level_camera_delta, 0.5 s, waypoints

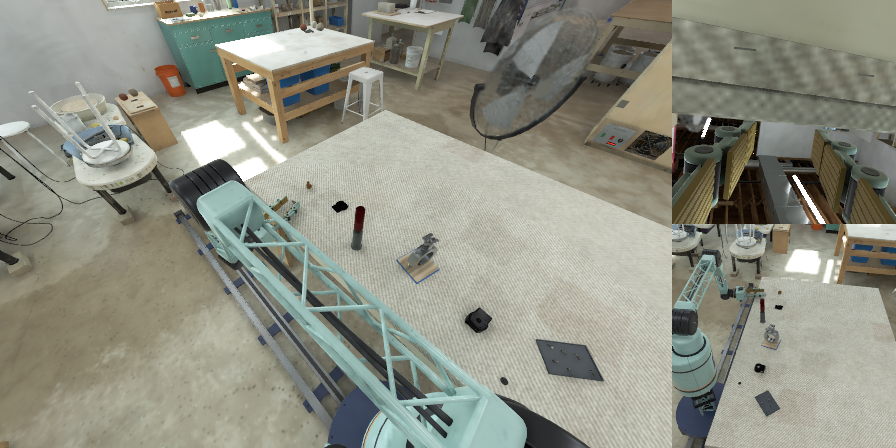R -218 784 778, 53 1 85, -85 1 53, 61. Base. Head 12 50. Camera 820, 0 77 64, 100 0 0

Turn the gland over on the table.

R498482512454541498501 B500500500
